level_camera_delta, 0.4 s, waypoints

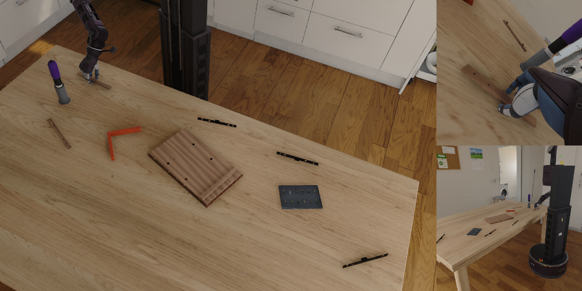R -485 1191 1280, 0 100 0, -49 0 -87, 15, tips 12 20 105, 13 58 105, 5 37 63, -8 34 55, -18 33 50. Base. Camera 1208, 4 79 62, 100 -6 0

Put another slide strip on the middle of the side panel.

R500500500500500500490t500508500i500495500m500500500r500500500l500500500 B500500500
